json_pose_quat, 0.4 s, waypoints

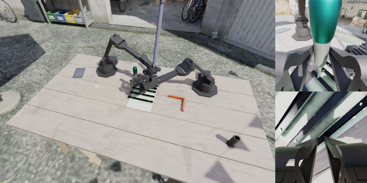R 158 -7 792, 0 0 -100, -64 -77 0, 13. L 231 -104 923, -74 -62 -26, -64 77 1, 29. Camera 1066 196 1683, -64 -22 -73, -29 96 -3
{"right": {"position": [0.158, -0.007, 0.792], "rotation": [0.002, 0.941, -0.339, 0.000], "gripper": 0.013}, "left": {"position": [0.231, -0.104, 0.923], "rotation": [0.574, 0.275, -0.744, 0.204], "gripper": 0.029}}

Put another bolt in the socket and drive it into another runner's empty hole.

{"right": {"position": [0.164, -0.011, 0.815], "rotation": [0.004, 0.939, -0.344, 0.000]}, "left": {"position": [0.282, -0.095, 0.982], "rotation": [0.532, 0.376, -0.708, 0.273], "gripper": 0.019}}
